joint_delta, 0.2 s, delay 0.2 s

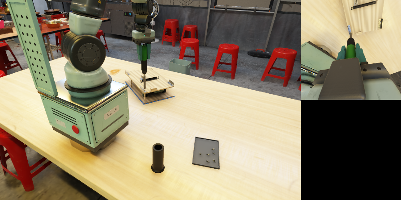R joints 23 16 25 130 -11 36 -47, 346 -32 258, 0 0 -100, 84 -54 0, 30. Camera -430 -567 579, 72 46 -51, 54 -84 -1

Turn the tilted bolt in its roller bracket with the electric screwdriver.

R493514492507487480510470
